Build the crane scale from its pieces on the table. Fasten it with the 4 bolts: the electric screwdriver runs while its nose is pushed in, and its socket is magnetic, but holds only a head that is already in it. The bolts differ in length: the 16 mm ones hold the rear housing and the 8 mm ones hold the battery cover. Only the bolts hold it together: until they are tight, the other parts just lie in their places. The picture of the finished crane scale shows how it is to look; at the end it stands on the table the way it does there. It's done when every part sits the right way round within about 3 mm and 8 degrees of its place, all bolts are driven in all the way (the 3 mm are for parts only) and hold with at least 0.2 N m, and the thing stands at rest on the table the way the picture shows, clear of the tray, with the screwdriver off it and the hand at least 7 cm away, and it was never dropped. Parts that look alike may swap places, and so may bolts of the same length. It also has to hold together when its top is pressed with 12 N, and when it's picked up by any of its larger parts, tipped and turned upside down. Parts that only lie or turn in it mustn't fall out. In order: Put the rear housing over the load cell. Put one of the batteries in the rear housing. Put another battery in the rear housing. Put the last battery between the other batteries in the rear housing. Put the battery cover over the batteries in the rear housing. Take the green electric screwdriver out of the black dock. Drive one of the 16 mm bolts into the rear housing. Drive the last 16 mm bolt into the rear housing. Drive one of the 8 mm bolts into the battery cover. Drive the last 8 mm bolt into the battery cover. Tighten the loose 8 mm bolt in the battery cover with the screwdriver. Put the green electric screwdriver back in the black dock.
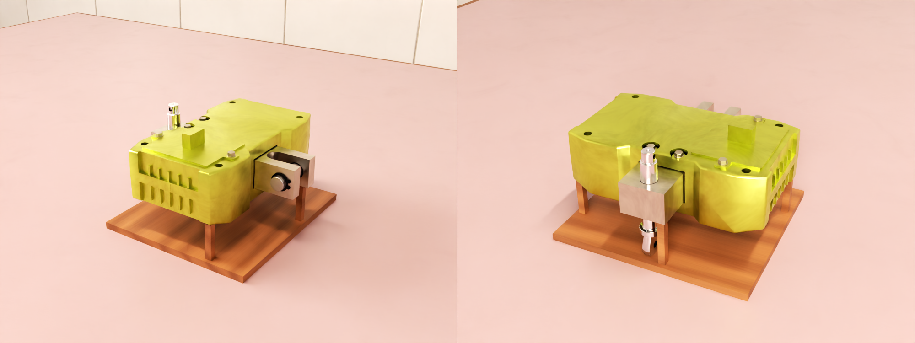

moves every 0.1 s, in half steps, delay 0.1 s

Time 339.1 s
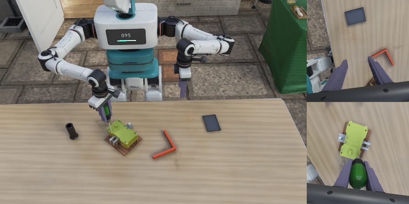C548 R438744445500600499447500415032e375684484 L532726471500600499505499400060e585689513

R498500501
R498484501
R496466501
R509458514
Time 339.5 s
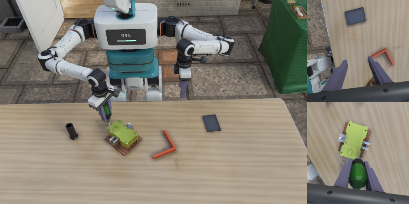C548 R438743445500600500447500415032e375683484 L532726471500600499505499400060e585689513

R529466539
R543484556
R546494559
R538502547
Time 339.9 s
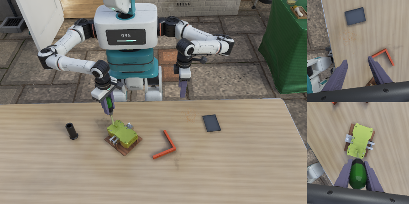C548 R443737452499600500447499415032e376680483 L532726471500600499505499400060e585689513

R524510528
R510510512
R503504503
hold
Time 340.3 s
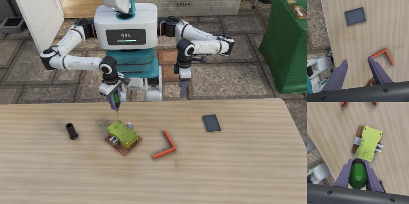C548 R448738459499600500447500415032e379681483 L532726471500600499505499400060e585689513

L500500500
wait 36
R502500499
R503506497501500502500
R505510494
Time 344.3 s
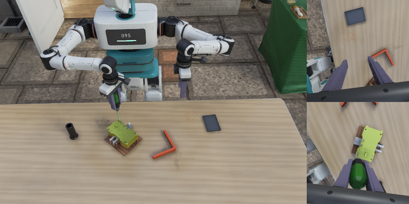C548 R449739459500600500447500415032e379681482 L532726471500600499505499400060e585689513

R505510494
R503508497
R502506499
R500506500
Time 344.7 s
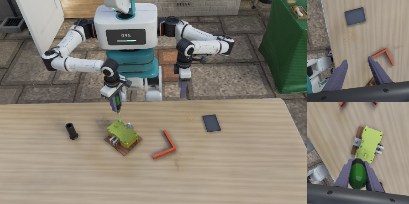C548 R450741458499600501447500415032e380682482 L532726471500600499505499400060e585689513

R500504500
R500502500
R500502500
hold
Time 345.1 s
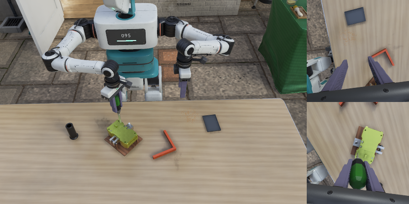C548 R450742458499600500447500415032e381683482 L532726471500600499505499400060e585689513

hold
hold
hold
hold
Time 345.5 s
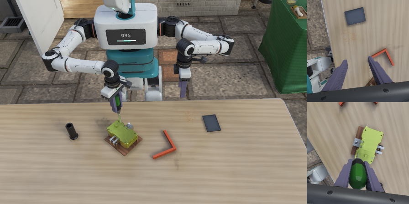C548 R450742458499600500447500415032e381683482 L532726471500600499505499400060e585689513

hold
hold
hold
R502504499
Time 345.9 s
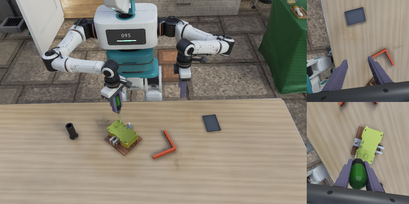C548 R450742458499600500447500415032e381683482 L532726471500600499505499400060e585689513

hold
hold
hold
hold
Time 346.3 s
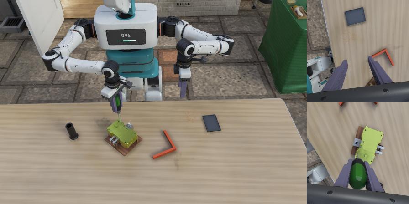C548 R450742458498600501447500415032e381683482 L532726471500600499505499400060e585689513

hold
hold
hold
hold
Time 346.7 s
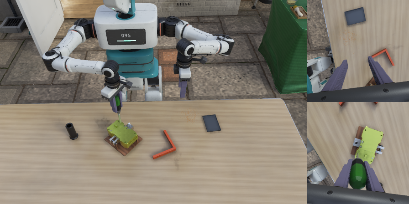C548 R450742458498600501447500415032e381683482 L532726471500600499505499400060e585689513

R500504500
R500508500
R500512500
R500512500
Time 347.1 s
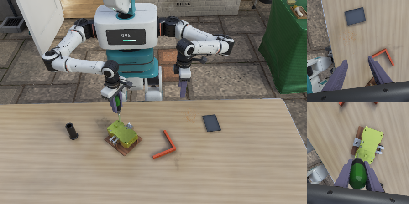C548 R450743458498600500447500415032e381683482 L532726471500600499505499400060e585689513

R499510498
R499510498
R499512498
R500512500
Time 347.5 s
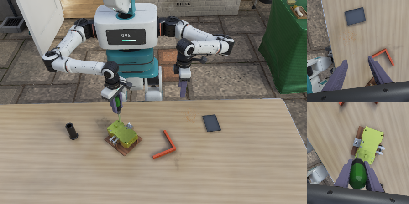C548 R450744458499600501447500415032e381683482 L532726471500600499505499400060e585689513

R500512500
R499514498
R499514498
hold
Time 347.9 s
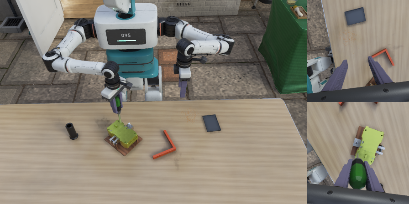C548 R450744458499600501447500415032e381684482 L532726471500600499505499400060e585689513

R500516500
hold
hold
hold
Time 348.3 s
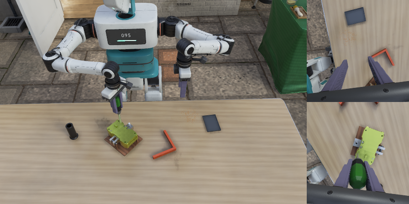C548 R450744458499600500448499414032e381684482 L532726471500600499505499400060e585689513

hold
hold
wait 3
R499518498
hold
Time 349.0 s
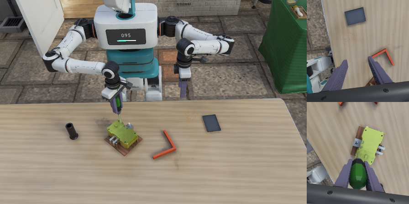C548 R450744458499600500447499415032e381684482 L532726471500600499505499400060e585689513

hold
R497516499
hold
hold
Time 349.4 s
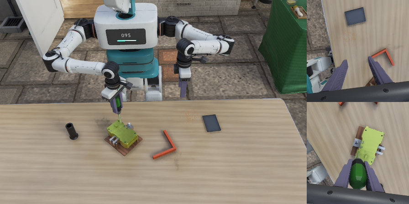C548 R450744458499600500447500415032e381684482 L532726471500600499505499400060e585689513

hold
hold
hold
hold
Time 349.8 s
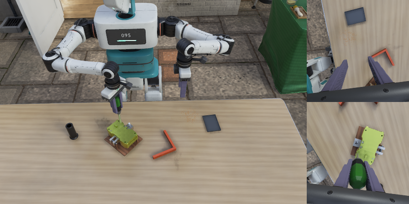C548 R450744458499600500447500415032e381684482 L532726471500600499505499400060e585689513

Re502526499
hold
hold
hold
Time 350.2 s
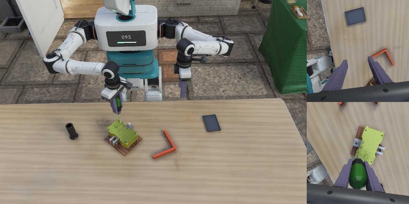C548 R450744458499600501447500415032e381686482 L532726471500600499505499400060e585691513

hold
hold
hold
hold
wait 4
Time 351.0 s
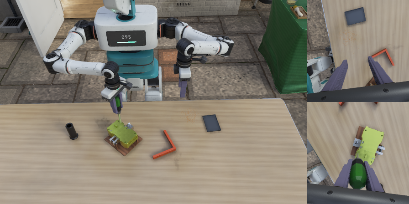C548 R450744458499600500447500415032e381686482 L532726471500600499505499400060e585690513

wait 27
R499508498
R499496498
R499478498
R496464499
